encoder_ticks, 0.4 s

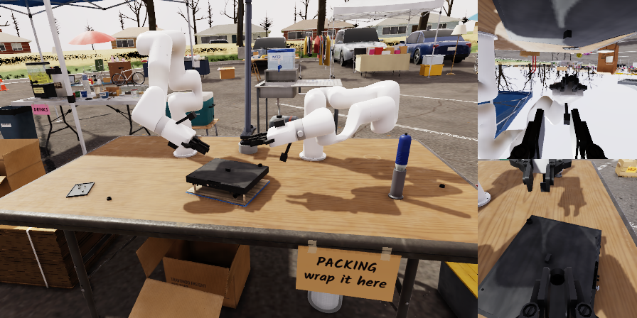R joints 38 1 -32 139 75 64 -135, 444 -102 173, -1 86 -50, 100 1 -1, 15. L joints 91 -85 -97 154 -20 24 -76, 407 102 194, 1 -97 -24, 100 1 -4, 28. Camera 1441 247 524, -91 -19 -36, -19 98 -5
2484,2064,1688,3634,2897,2778,514,15,3088,1086,947,3800,1819,2326,1182,28

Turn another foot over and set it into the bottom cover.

2531,2029,1765,3582,2491,2559,909,0,2848,1239,1163,3815,1818,2577,1316,28
